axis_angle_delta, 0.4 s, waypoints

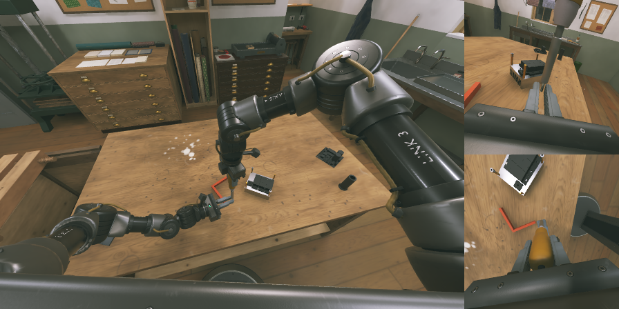R 460 15 283, 0 0 -100, -86 -50 0, 34. L 457 22 107, 47 -87 -15, -88 -48 1, 11. Base. Camera 129 3 804, 66 2 -75, 3 -100 0

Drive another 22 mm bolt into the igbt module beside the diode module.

right position: 1.9 -4.8 0.0; rotation: 0.02 0.00 -1.00 18.7; gripper: 0.0
left position: -2.9 10.7 -0.3; rotation: -0.16 0.97 0.17 25.3
base: 0.0 0.0 0.0
